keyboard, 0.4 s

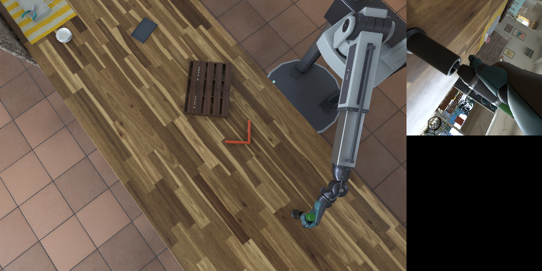R 406 1292 -120, -95 26 -15, 18 11 -98, 0, tips 64 96 79, 22 50 91, 5 40 86, -11 38 81, -29 51 85. Base. Camera 1434, -2 98 21, 100 2 0

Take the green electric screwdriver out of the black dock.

> a1 r60 s3 index 0 -1 -1 middle 0 -1 -1 little 0 -3 -3
